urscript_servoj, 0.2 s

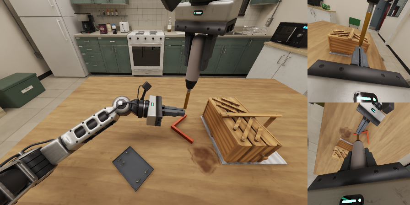R joints 129 25 -98 88 -62 103 -72, 422 -103 384, 9 -9 -99, 71 70 0, 35. L joints 42 25 -52 101 -72 43 -55, 420 -90 207, 0 -99 -12, -100 0 0, 2. Torso joints 361. Base. Camera 126 2 485, 78 2 -62, 2 -100 0
servoj([2.2594, 0.4364, -1.7060, 1.5444, -1.0741, 1.7930, -1.2566]) # right
rq_move(173) # right
servoj([0.7398, 0.4382, -0.8997, 1.7632, -1.2587, 0.7419, -0.9619]) # left
rq_move(251) # left
set_torso([0.361])
set_base([0.000, 0.000, 0.0000])

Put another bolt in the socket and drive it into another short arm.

servoj([2.2609, 0.4351, -1.7048, 1.5417, -1.0724, 1.7958, -1.2572]) # right
rq_move(195) # right
servoj([0.7533, 0.4388, -0.9018, 1.7707, -1.2644, 0.7385, -0.9412]) # left
rq_move(255) # left
set_base([0.000, 0.000, 0.0001])
